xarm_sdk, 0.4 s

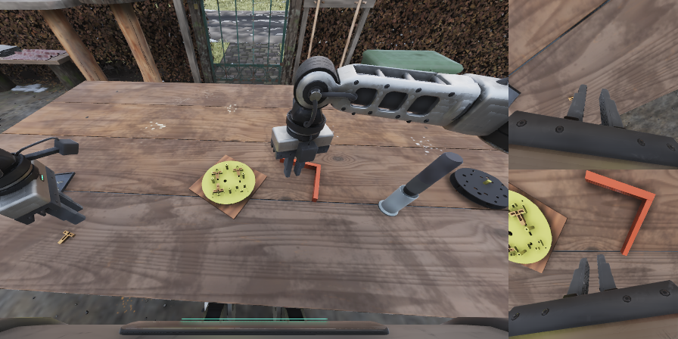R 384 -94 105, -1 0 -100, 18 -98 0, 15. L 282 393 84, 0 -1 -100, -74 -67 0, 22. Base. Head 0 50. Camera 117 0 429, 64 0 -77, 0 -100 0
right.set_servo_cartesian([384.0, -94.5, 105.2, 179.9, 0.8, 10.6])
right.set_gripper_position(117)
left.set_servo_cartesian([282.1, 392.6, 83.7, 179.8, -0.3, -47.6])
left.set_gripper_position(173)
base.move(0.0, 0.0, 0.0)
head.move(0.0, 50.1)

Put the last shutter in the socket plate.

right.set_servo_cartesian([384.3, -94.5, 105.6, 179.8, 0.7, 10.6])
left.set_servo_cartesian([249.7, 454.5, 50.5, 179.7, -0.2, -20.8])
base.move(0.0, 0.1, 0.0)
head.move(0.0, 50.0)
